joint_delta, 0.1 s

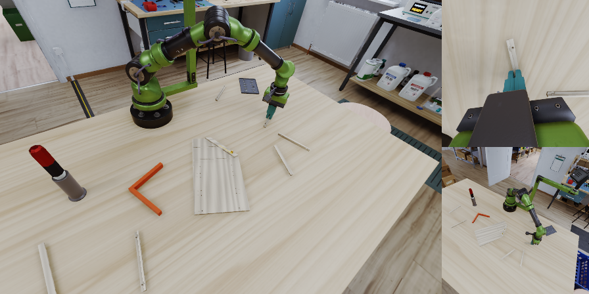R joints -43 52 24 76 -41 66 -63, 284 436 20, 0 0 -100, 91 42 0, 3. Camera 703 -203 584, -50 44 -74, 59 80 8

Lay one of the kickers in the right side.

R500498500500500503498497
